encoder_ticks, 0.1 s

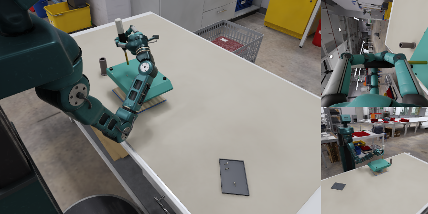R joints -20 22 108 91 -41 147, 480 369 302, 5 99 -10, -42 -8 -91, 16, tips 0 -8 143, 6 4 144, -29 17 153. Torso joints 546. Base. Camera -33 -556 813, 46 59 -67, 79 -61 1
1816,2303,3280,3085,1584,3720,16,0,-8,143,6,4,144,-29,17,153,546,0,0,2048

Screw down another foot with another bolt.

1886,2343,3245,3091,1518,3707,1,0,-2,140,-9,-4,132,11,-6,127,546,0,0,2048
